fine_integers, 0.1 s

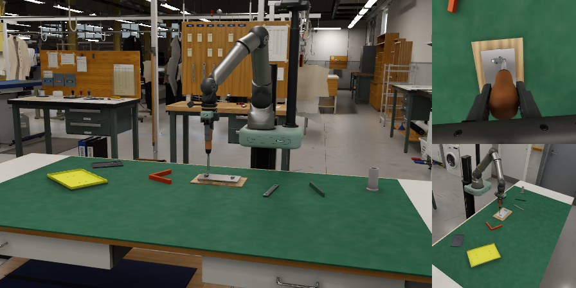R 502 -168 191, 1 0 -100, -100 0 -1, 34. Base. Camera 2296 301 532, -95 -23 -20, -24 97 1
50154,-16843,19089,-22144,22207,-140,3405,0,0,0

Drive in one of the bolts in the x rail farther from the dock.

50050,-17007,18396,-22141,22211,-143,37,0,-25,0
